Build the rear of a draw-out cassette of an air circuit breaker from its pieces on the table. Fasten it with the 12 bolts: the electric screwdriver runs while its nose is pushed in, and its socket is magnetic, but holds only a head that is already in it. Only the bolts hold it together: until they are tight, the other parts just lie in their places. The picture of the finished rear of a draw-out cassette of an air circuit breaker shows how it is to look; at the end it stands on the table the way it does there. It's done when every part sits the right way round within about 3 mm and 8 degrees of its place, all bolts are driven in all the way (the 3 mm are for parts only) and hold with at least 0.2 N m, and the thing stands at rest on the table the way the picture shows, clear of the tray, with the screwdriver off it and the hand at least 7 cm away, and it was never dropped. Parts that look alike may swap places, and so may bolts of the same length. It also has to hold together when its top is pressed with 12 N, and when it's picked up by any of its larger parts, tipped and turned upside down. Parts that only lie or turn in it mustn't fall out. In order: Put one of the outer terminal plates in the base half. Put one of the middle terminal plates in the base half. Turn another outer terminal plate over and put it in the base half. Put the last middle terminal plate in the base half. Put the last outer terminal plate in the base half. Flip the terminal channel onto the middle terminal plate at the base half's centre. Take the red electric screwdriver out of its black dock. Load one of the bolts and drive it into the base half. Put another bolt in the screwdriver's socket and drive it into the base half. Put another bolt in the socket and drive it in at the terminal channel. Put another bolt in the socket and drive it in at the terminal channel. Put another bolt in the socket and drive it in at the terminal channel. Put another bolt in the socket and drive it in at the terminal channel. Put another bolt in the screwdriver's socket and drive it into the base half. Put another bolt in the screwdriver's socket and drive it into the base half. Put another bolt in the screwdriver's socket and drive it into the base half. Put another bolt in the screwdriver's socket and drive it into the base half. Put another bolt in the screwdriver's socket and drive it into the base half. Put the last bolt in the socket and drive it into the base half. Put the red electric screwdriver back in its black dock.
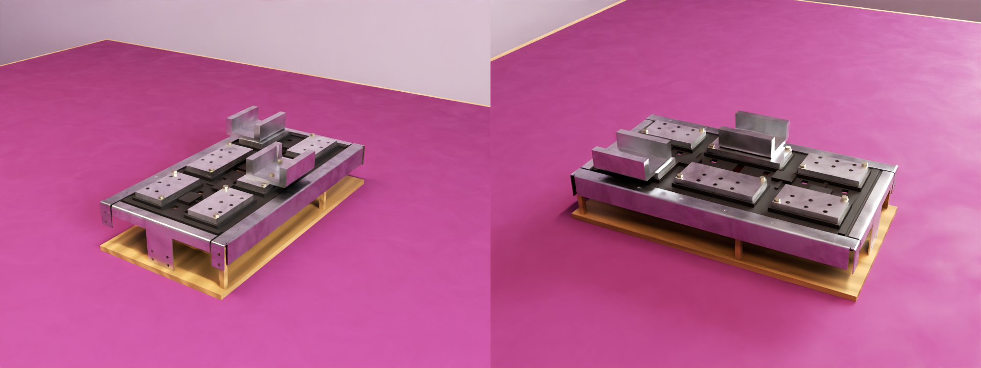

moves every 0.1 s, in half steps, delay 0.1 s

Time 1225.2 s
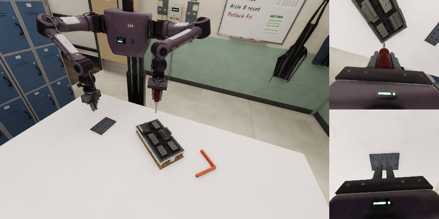C537 R401660439500600500539500592010e348547476 L501631440500600500400500510033e553533485

B526528500
B520522500
B514515500
B507508499
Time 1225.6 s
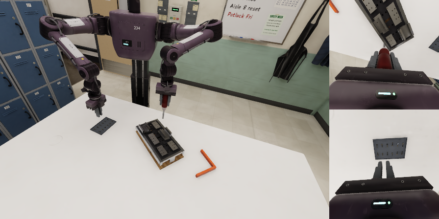C537 R412660427500600500539500592010e360547463 L512631429500600500400500510033e565533472

hold
hold
hold
hold
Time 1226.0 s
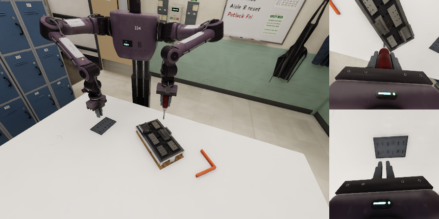C537 R413659427500600500539500592010e361547461 L512630428500600500401500510033e567533469

hold
hold
hold
hold
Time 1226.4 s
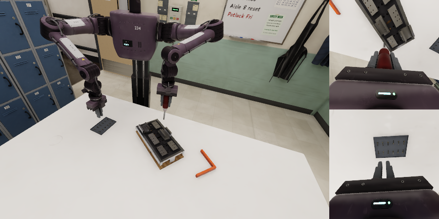C537 R413660426500600500539500592010e362547461 L513631428500600500401500510033e567533469

hold
hold
hold
hold
hold
